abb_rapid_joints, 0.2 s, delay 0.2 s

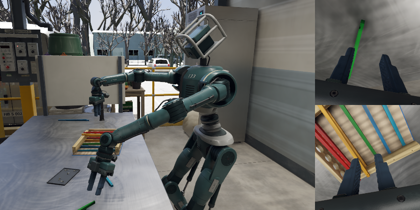R joints 92 33 -100 52 -83 84 -128, 614 -301 990, 1 0 -100, 54 84 1, 24. L joints 80 29 -113 54 -108 54 -102, 646 322 837, 34 26 -91, -62 79 0, 42. Torso joints 442. Base. Camera 627 1192 1387, -26 -94 -22, -96 27 1
T_ROB_R: MoveAbsJ [92.4,32.7,-99.8,52.1,-83.3,84.0,-128.2], vmax, fine, tool0;
T_ROB_R: g_MoveTo 23.8;
T_ROB_L: MoveAbsJ [80.0,28.9,-112.5,54.2,-108.4,54.0,-102.3], vmax, fine, tool0;
T_ROB_L: g_MoveTo 41.7;
Set_torso [441.6];
Set_base [0.0,0.0,0.0];

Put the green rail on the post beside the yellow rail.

T_ROB_R: MoveAbsJ [92.4,32.7,-99.8,52.2,-83.3,84.0,-128.2], vmax, fine, tool0;
T_ROB_L: MoveAbsJ [80.0,28.9,-112.6,54.3,-108.5,54.0,-102.2], vmax, fine, tool0;
Set_base [8.0,32.9,-1.9];
